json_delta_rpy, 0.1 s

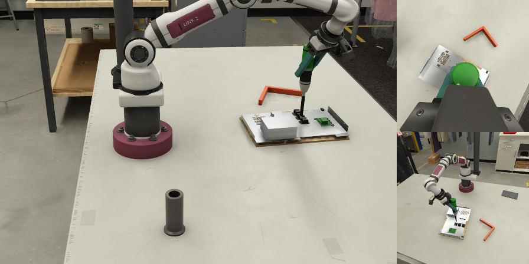R 483 86 941, -24 44 -86, 88 48 0, 33. Camera 1 -1324 1496, 11 88 -47, 99 -11 2

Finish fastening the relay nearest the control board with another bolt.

{"arm": {"position": {"x": 0.0, "y": 0.0, "z": -2.0}, "grip": 0.30}}
